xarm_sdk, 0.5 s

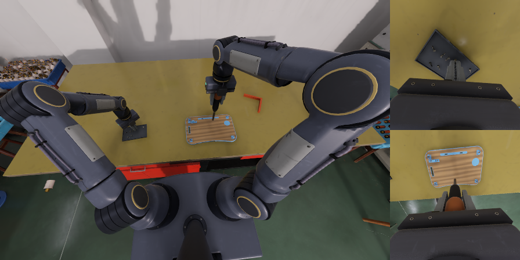R 442 -139 277, 0 0 -100, 1 -100 0, 34. L 496 331 26, 0 0 -100, 69 -73 0, 2. Base. Camera 41 -5 718, 51 -5 -86, -9 -100 0
right.set_servo_cartesian([442.0, -138.9, 277.0, -180.0, 0.2, 0.4])
right.set_gripper_position(266)
left.set_servo_cartesian([496.5, 331.0, 25.9, 180.0, 0.4, 43.4])
left.set_gripper_position(16)
base.move(0.0, 0.0, 0.0)

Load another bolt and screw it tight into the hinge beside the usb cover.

right.set_servo_cartesian([441.9, -139.0, 278.0, -179.9, 0.1, 0.4])
right.set_gripper_position(186)
left.set_servo_cartesian([492.7, 293.0, 51.4, 179.9, 0.4, 67.9])
left.set_gripper_position(41)
base.move(0.0, 0.1, 0.0)
